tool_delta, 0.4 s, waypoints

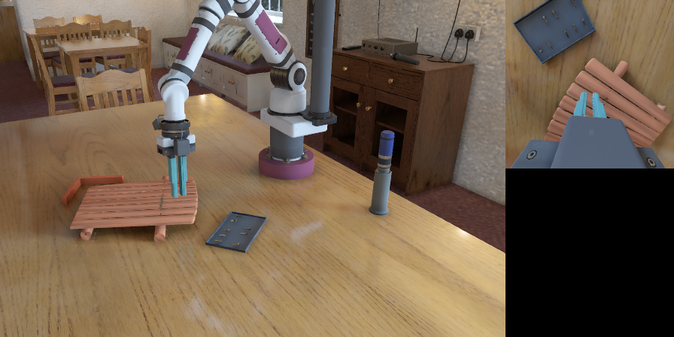R -185 477 937, -1 99 -12, -83 -8 -55, 10. Camera 550, -1 41 91, 100 1 0

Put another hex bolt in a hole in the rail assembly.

R554481512495453476500
